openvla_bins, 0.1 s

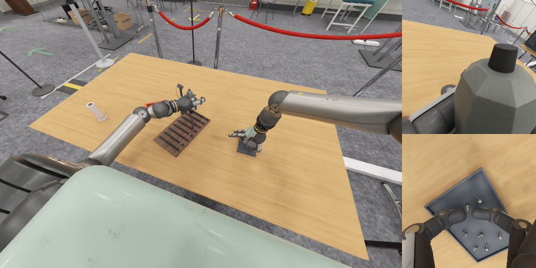R 241 68 713, -12 60 79, -67 -63 38, 6, tips 0 -12 129, 23 103 129, 0 11 131, -23 102 129. L 8 -187 714, 84 -34 43, 54 46 -70, 0, tips 0 -2 138, 23 33 50, 0 16 77, -23 33 49. Base. Head 20 55. Camera 635, 0 -57 -82

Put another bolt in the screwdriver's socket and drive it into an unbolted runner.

128 130 130 128 128 128 12 128 128 128 128 128 128 128 128 128 128 128 128 128 128 128 128 128 128 0 128 128 128 128 128 128 128 128 128 128 128 128 128 128 128 128 128
